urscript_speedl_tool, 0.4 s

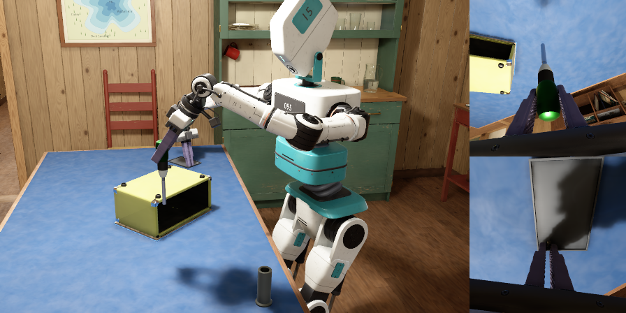R -213 811 2233, 17 96 -20, 76 0 64, 8. L -218 463 1344, -53 84 12, -23 0 -97, 38. Base. Camera 829, 0 33 95, 100 -1 0

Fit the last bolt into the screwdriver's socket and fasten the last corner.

speedl(in_tool([-0.001, -0.001, 0.001, -0.01, 0.02, 0.00]), a=5) # right
rq_move(244) # right
speedl(in_tool([0.000, 0.000, 0.000, 0.00, 0.00, 0.00]), a=5) # left
rq_move(254) # left
set_base([0.000, 0.000, 0.000])
